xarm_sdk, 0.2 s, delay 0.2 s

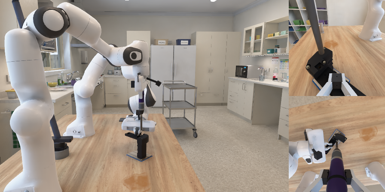R 460 -20 343, 2 -1 -100, -18 -98 1, 30. L 436 24 123, -17 -94 -28, -99 17 2, 0. Camera 425 -1118 524, 5 99 -16, 100 -5 0
right.set_servo_cartesian([460.3, -20.2, 343.1, 179.4, -1.0, -10.2])
right.set_gripper_position(317)
left.set_servo_cartesian([435.7, 24.1, 122.8, 175.3, -73.6, -95.3])
left.set_gripper_position(0)

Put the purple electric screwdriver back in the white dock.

right.set_servo_cartesian([460.3, -20.2, 353.1, 179.4, -1.0, -8.9])
right.set_gripper_position(221)
left.set_servo_cartesian([435.5, 24.3, 125.5, 179.4, -74.9, -99.1])
left.set_gripper_position(46)
